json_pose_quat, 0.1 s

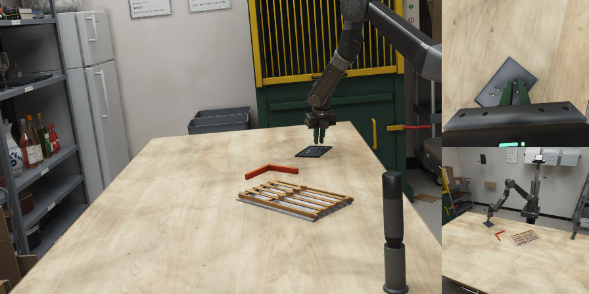R 467 -512 801, 10 -33 -94, -95 -30 0, 11. Base. Camera 612 1558 1312, 11 -97 -24, -99 -9 -11
{"arm": {"position": [0.467, -0.512, 0.801], "rotation": [0.102, 0.793, -0.584, 0.140], "gripper": 0.011}, "base": [0.000, 0.000, 0.000]}

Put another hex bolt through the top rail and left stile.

{"arm": {"position": [0.468, -0.512, 0.798], "rotation": [0.102, 0.789, -0.589, 0.139]}}
